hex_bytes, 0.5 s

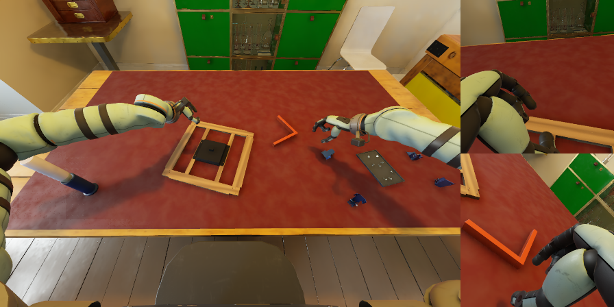R 333 442 374, -18 98 7, -43 -15 89, 24, tips 13 14 104, 13 64 105, 5 36 62. L -118 398 430, 61 77 19, 33 -3 -94, 20, tips 14 -16 90, 14 -62 91, 5 -37 62. Base. Head 0 46. Camera 544, 0 83 55, 100 0 0

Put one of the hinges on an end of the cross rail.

4E24E187A798685775B3B8008008008008008008008008008038028028027F8802BF1800800800800800800800800800800800800800800
